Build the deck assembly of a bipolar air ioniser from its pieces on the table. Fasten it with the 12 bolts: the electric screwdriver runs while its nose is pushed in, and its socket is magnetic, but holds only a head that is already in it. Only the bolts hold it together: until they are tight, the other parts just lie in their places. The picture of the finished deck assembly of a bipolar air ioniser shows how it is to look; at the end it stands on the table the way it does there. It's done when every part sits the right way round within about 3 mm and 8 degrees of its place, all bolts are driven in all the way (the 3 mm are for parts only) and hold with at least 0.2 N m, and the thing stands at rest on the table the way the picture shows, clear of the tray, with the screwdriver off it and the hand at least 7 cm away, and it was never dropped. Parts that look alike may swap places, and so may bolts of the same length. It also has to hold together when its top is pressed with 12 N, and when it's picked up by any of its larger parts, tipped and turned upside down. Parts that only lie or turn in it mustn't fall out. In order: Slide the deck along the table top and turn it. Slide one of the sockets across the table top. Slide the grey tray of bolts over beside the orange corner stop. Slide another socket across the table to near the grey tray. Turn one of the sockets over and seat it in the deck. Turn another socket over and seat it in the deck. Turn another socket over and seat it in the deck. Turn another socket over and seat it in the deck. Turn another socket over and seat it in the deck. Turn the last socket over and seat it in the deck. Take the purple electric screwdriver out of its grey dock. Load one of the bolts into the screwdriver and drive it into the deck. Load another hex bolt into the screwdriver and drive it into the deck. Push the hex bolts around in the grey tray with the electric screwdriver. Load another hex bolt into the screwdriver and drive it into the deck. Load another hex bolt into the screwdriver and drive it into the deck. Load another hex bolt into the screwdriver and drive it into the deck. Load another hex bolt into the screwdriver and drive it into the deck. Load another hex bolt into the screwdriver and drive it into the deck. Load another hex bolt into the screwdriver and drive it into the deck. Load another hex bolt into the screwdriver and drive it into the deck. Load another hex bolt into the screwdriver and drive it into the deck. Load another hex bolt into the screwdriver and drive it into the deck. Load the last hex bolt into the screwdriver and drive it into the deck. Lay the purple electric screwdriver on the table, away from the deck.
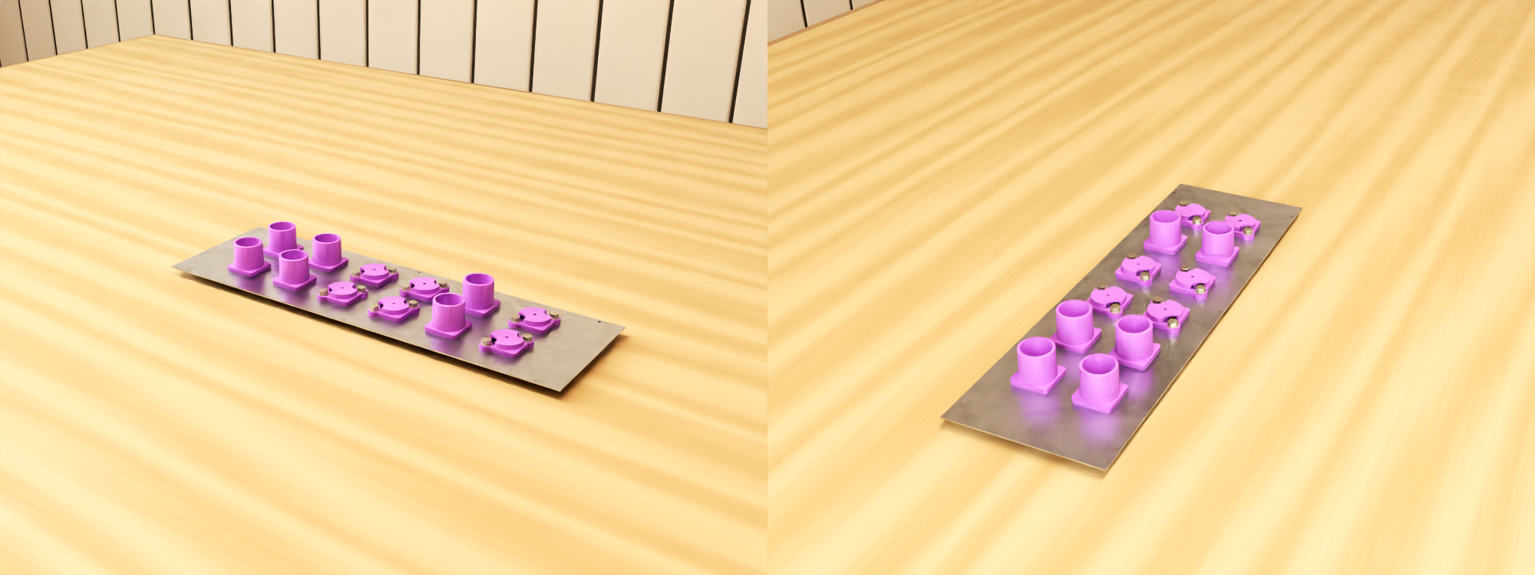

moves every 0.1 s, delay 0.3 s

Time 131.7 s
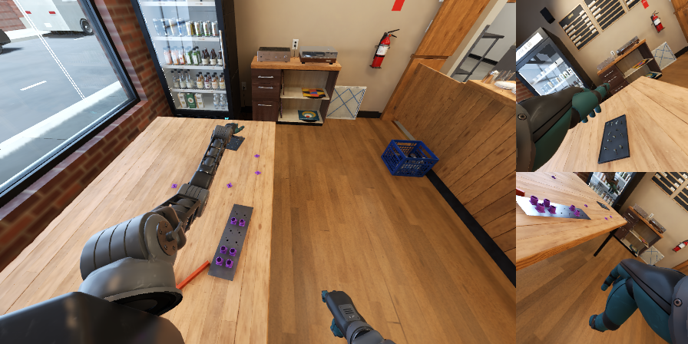C545 R553664270504600500490500600033t515514624i515580625m507543574r490540566e573592160 L468648472503592540494540409000t565404580i523420605m505416611r487421606e445625343 E570545

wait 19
L500502500
L500514501
L500528501
L500539501
L500544501
L500544501
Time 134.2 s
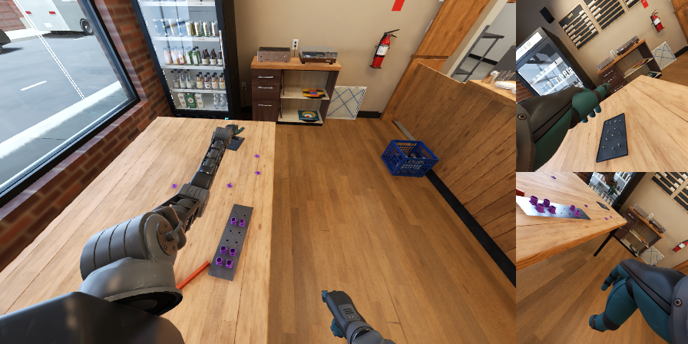C545 R553664270504600500490500600033t515514624i515580625m507543574r490540566e573592160 L468654472503592540494540409000t565404580i523419605m505416611r487421606e446625342 E570545

L500540501
L499532501
L499522500
L499511500
hold
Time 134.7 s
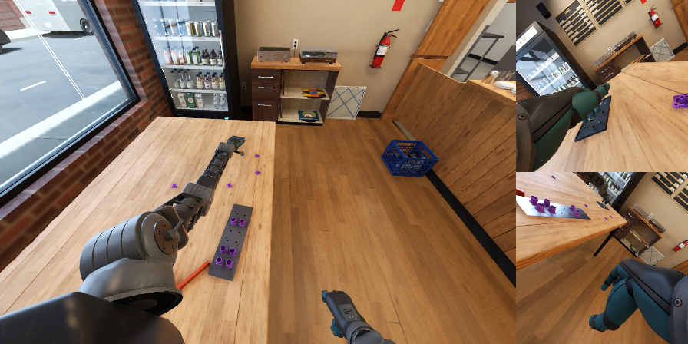C545 R553663270504600500490500600033t515514624i515580625m507543574r490540566e573592160 L468676473503592540494540409000t565404580i523419605m505416611r487421606e450624344 E570545

hold
hold
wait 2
L500502500
L500503501
L500502501
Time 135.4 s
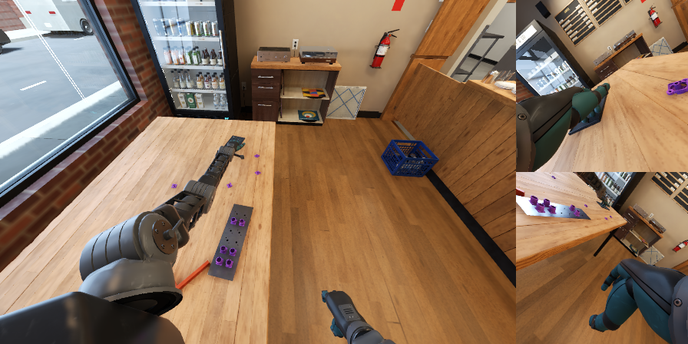C545 R553664270504600500490500600033t515514624i515580625m507543574r490540566e573592160 L467679473503592540494540409000t565404580i523419605m505416611r487421606e451623345 E570545

L500502500
L500503500
L500503500
L500503500
L500500500
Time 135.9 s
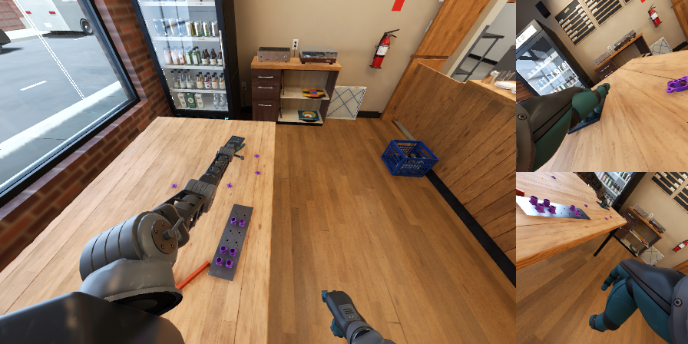C545 R553664270504600500490500600033t515514624i515580625m507543574r490540566e573592160 L467680473503591540494540409000t565404580i523419605m505416611r487421606e451622346 E570545

hold
hold
Lr500501500
hold
hold
hold
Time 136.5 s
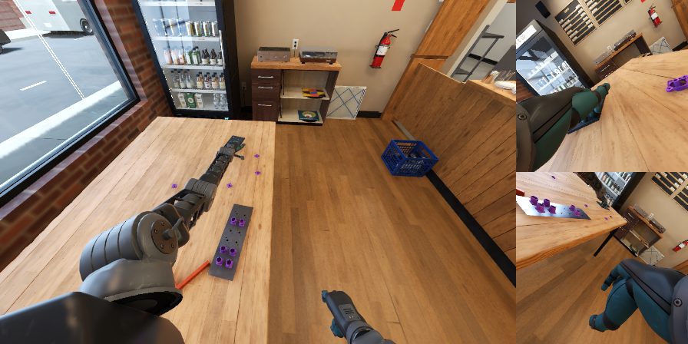C545 R553663270504600500490500600033t515514624i515580625m507543574r490540566e573591160 L467680473503592540493540409000t565404580i523419605m505416611r487421606e452621346 E570545

hold
L500503499
L500507499r499501500
L500510497500500499500
L500510492
L499510488r500500502
L499510486
L499510486
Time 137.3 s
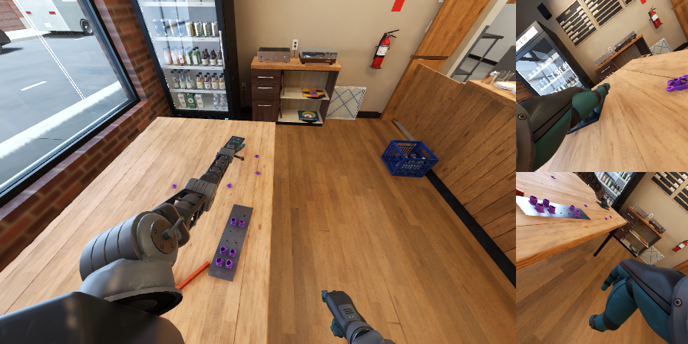C545 R553663270504600500490500600033t515514624i515580625m507543574r490540566e573592160 L468681473503591542494542410000t565404580i523419605m505415611r486421605e451623345 E570545

L499509486m500504500
L499509485m500507500
L499509481m500509500
L498510476m500512499
L498511472
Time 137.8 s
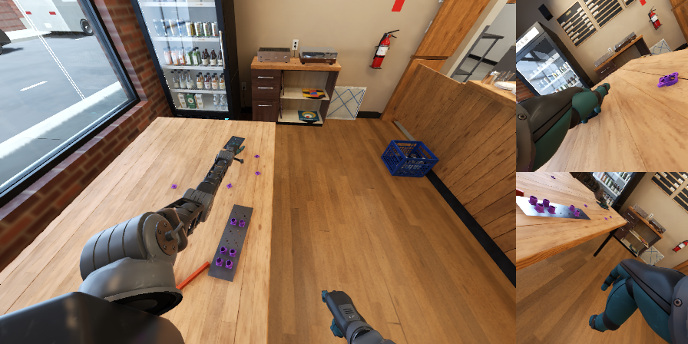C545 R553663270504600500490500600033t515514624i515580625m507543574r490540566e573592160 L467681468503591542494542410000t565404580i523419605m505406612r486422606e448630338 E570545

L498511471m500520498
L497512470498499500500m500523497
L497513470m500525496
L498513469m499527495
L498514469m499529494
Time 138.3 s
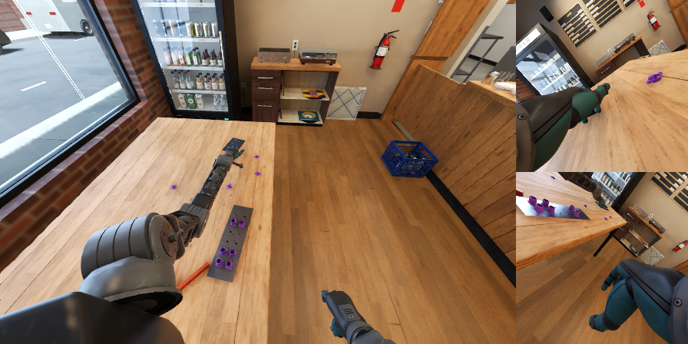C545 R553663270504600500490500600033t515514624i515580625m507543574r490540566e573592160 L466681459504591542494543410000t565404580i523419605m505400614r486422606e444638328 E570545

L499512474m500518494
L499512484
hold
Lm501506499
Lm501504501r501500499
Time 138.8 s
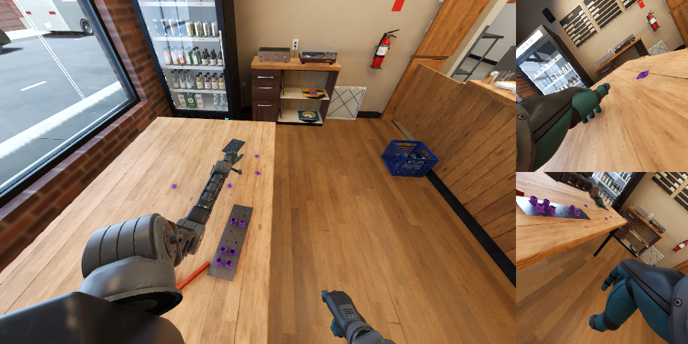C545 R553663270504600500490500600033t515514624i515580625m507543574r490540566e573592160 L466682449503590543494543410000t565404580i523419605m504423606r486421606e442644318 E570545

Lm501503502
Lm500501503
L500508498m500500504
L500505503m500499505
L500494506m500497506
L500480507m499493507
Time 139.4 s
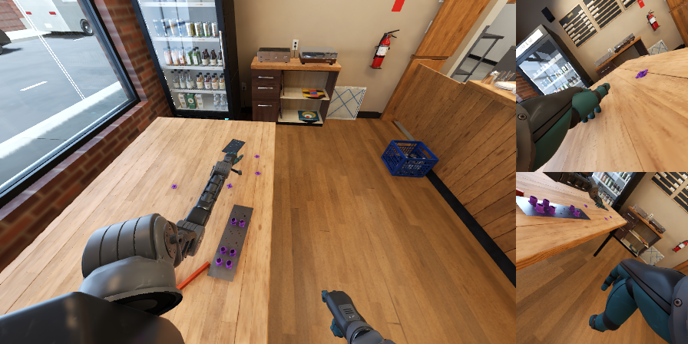C545 R553664270504600500490500600033t515514624i515580625m507543574r490540566e573592160 L466682449503591542494542410000t565404580i523419605m505423605r487421605e442644318 E570545

L501465507m499492506
L501456506m500495501
L501460504m500497499
L501467503
L500480501m500500499
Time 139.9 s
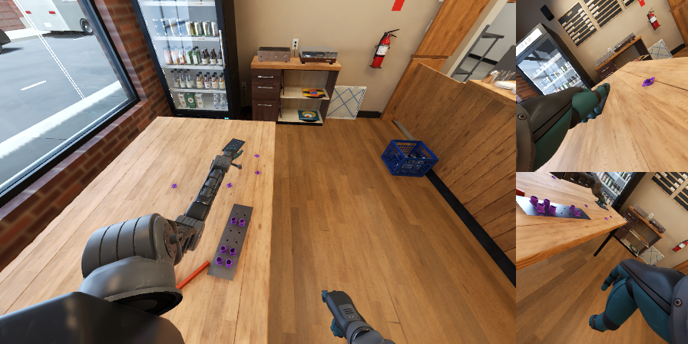C545 R553663270504600500490500600033t515514624i515580625m507543574r490540566e573591160 L466671452503591541494541409000t565404580i523419605m504417613r487421605e440641323 E570545

L500491501
hold
hold
hold
hold
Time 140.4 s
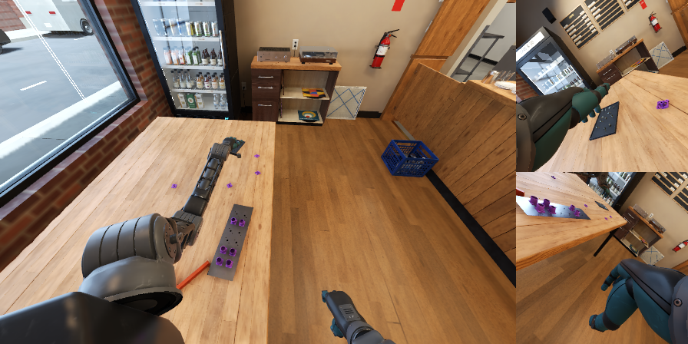C545 R553663270504600500490500600033t515514624i515580625m507543574r490540566e573591160 L466659453503591541494541409000t565404580i523419605m505416611r487421605e440640325 E570545

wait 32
L500497504
L500488515
L500481523500500501500
L499480524
L499486517
L499494507
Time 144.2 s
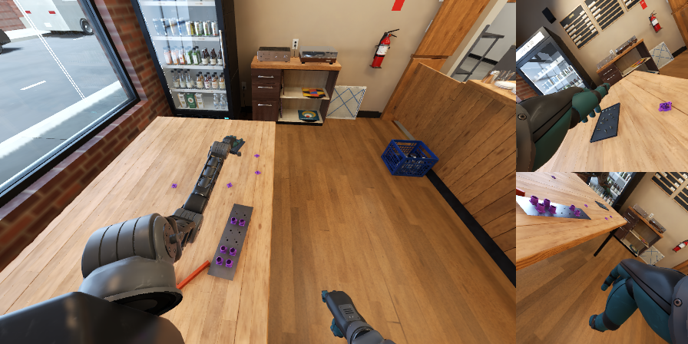C545 R553664270504600500490500600033t515514624i515580625m507543574r490540566e573591160 L466656457503591541494541409000t565404580i523419605m505416611r487421605e441636331 E570545

L500499501
hold
hold
hold
hold
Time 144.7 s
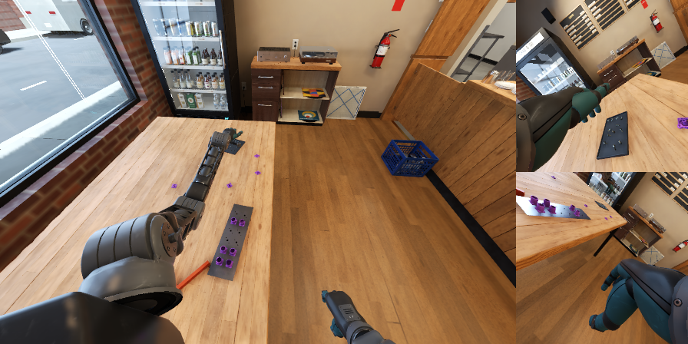C545 R553664270504600500490500600033t515514624i515580625m507543574r490540566e573592160 L466651463502591540494541409000t565404580i523419605m505416611r487421605e441632335 E570545

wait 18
L500503500
L500519499
L500538498
L501549498
L501549499
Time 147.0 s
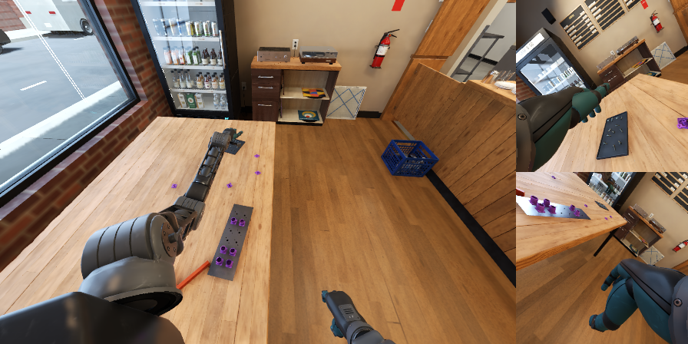C545 R553663270504600500490500600033t515514624i515580625m507543574r490540566e573591160 L466652463503591541494541409000t565404580i523419605m505416611r487421605e442633334 E570545

L500541500
L499529501
L499516501
hold
hold
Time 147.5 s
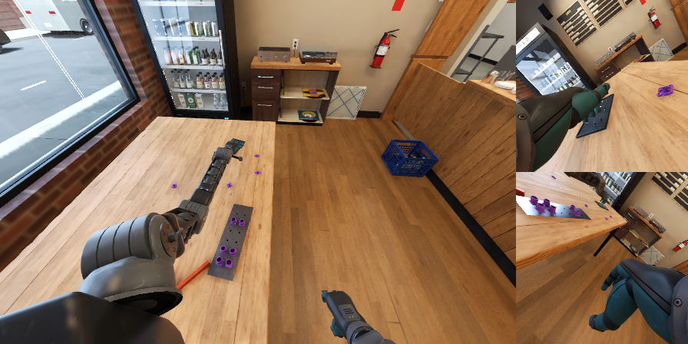C545 R553663270504600500490500600033t515514624i515580625m507543574r490540566e573591160 L466676463503591540494541409000t565404580i523419605m505416611r487421605e445635333 E570545

hold
hold
L500501500
L500502500
L501502501
L501502501
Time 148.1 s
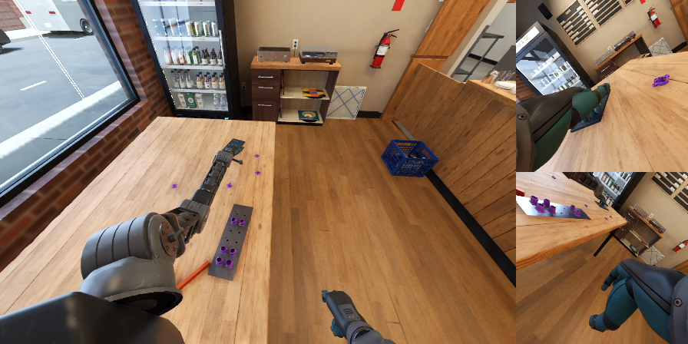C545 R553664270504600500490500600033t515514624i515580625m507543574r490540566e573592160 L466679463503591541494541409000t565404580i523419605m505416611r487421605e445635333 E570545

L500502501
L499503500
L500503500
L501503500
L501503500r499500501
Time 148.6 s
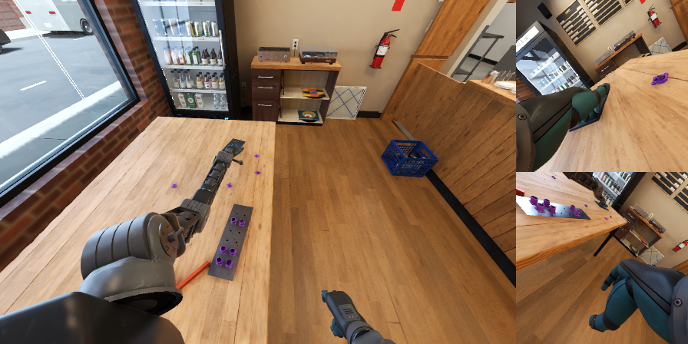C545 R553663270504600500490500600033t515514624i515580625m507543574r490540566e573592160 L466680463503591541494541409000t565404580i523419605m505416611r487421605e446634334 E570545

L500504500
L500500499
hold
hold
hold
